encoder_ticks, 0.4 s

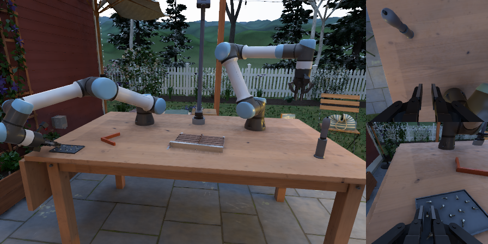R joints -36 68 33 45 109 -12, 620 -747 33, -82 21 -53, 24 97 0, 12. L joints -54 -28 119 91 90 -61, 338 573 290, -1 0 -100, -13 -99 0, 18. Camera 1563 52 470, -95 -11 -28, -12 99 1
1643,2825,2426,2563,3283,1911,12,1437,1725,3405,3082,3073,1351,18

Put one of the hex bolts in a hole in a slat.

1645,2827,2436,2578,3285,1908,12,1436,1725,3405,3082,3073,1351,18
